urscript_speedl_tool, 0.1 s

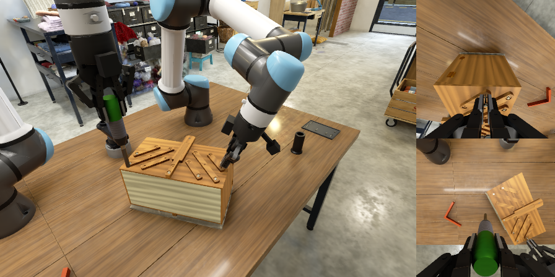R -209 223 446, 0 100 0, 70 0 72, 31. L 42 409 493, -39 92 10, -24 0 -97, 6. Camera 619, -1 57 82, 100 3 0

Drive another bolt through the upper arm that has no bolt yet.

speedl(in_tool([0.000, 0.000, 0.000, 0.00, 0.00, 0.00]), a=5) # right
rq_move(192) # right
speedl(in_tool([0.004, -0.001, 0.007, 0.00, 0.00, 0.00]), a=5) # left
rq_move(254) # left
